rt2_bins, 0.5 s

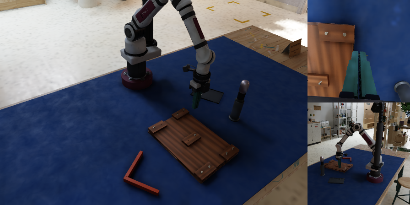R 387 74 66, -1 -4 -100, -5 100 -4, 2. Camera 923 -510 741, -63 42 -65, 55 83 1

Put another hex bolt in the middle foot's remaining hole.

0 156 57 116 128 129 149 255
